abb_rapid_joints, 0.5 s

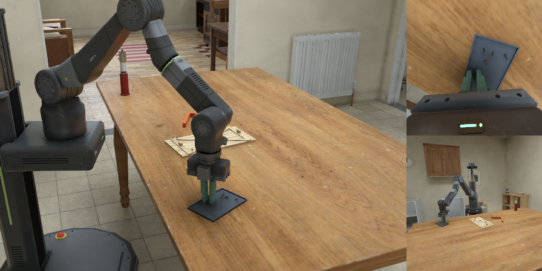R joints 30 61 69 0 51 -96, 544 -360 777, 1 -1 -100, 91 -41 1, 10. Torso joints 432. Base. Camera 490 -1420 1420, 3 92 -39, 100 -3 0
MoveAbsJ [30.3,60.5,68.7,-0.2,50.9,-95.7], vmax, fine, tool0;
g_MoveTo 10.2;
Set_torso [431.9];
Set_base [0.0,0.0,0.0];

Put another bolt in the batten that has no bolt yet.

MoveAbsJ [30.3,60.8,68.5,-0.2,50.9,-95.3], vmax, fine, tool0;
g_MoveTo 0.2;
Set_base [0.1,-0.1,0.0];
